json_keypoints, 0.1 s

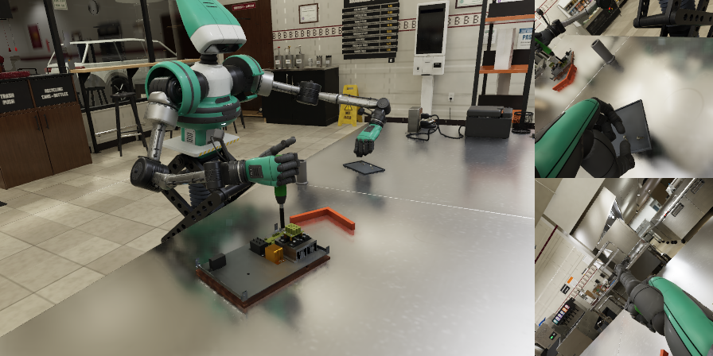R 599 -330 220, 50 87 6, 86 -50 11, 0, tips 66 95 80, 22 44 76, 5 42 75, -11 40 74, -29 45 75. L 555 326 30, 0 0 -100, 33 94 0, 3, tips 17 -34 107, 18 -61 108, 7 -43 75, -10 -41 66, -21 -39 60. Base. Camera 1034 -1159 484, -51 80 -32, 85 52 -6
{"right": {"points": [539.6, -434.0, 212.5, 590.5, -325.0, 218.6, 607.7, -335.0, 220.9], "thumb": [66.0, 94.9, 80.1], "index": [22.2, 44.3, 76.2], "middle": [4.7, 42.1, 75.2], "ring": [-11.1, 40.1, 73.9], "little": [-28.7, 44.8, 74.9]}, "left": {"points": [555.4, 326.1, 149.7, 558.7, 336.7, 29.7, 551.0, 315.0, 29.8], "thumb": [17.4, -33.8, 106.5], "index": [18.3, -60.6, 107.9], "middle": [6.6, -43.1, 74.6], "ring": [-9.7, -40.7, 65.8], "little": [-21.4, -39.2, 59.7]}, "base": [0.0, 0.0, 0.000]}

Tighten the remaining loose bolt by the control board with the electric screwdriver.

{"right": {"points": [539.3, -434.1, 206.7, 590.2, -325.1, 212.2, 607.4, -335.1, 214.5], "thumb": [64.5, 95.2, 80.4], "index": [22.5, 45.0, 72.3], "middle": [4.7, 43.2, 71.4], "ring": [-11.3, 41.0, 71.7], "little": [-28.8, 44.8, 74.0]}, "left": {"points": [555.1, 326.2, 149.9, 558.4, 336.8, 29.9, 550.8, 315.1, 30.0], "thumb": [17.4, -33.9, 106.5], "index": [18.3, -59.8, 107.9], "middle": [6.6, -43.1, 74.7], "ring": [-9.7, -40.7, 65.9], "little": [-21.2, -38.5, 59.1]}, "base": [0.0, -0.2, 0.000]}
